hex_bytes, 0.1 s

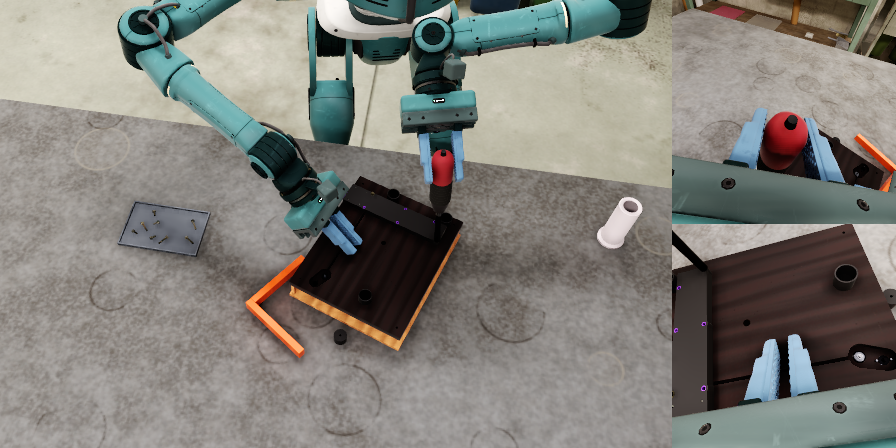R 30 1004 605, 61 71 -35, -49 -1 -87, 11. L 165 819 615, 7 41 -91, -100 8 -4, 34. Base. Camera 1830, 0 84 54, 100 0 0

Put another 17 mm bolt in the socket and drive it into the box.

800800800800800800E57800800800800800800E92800800800
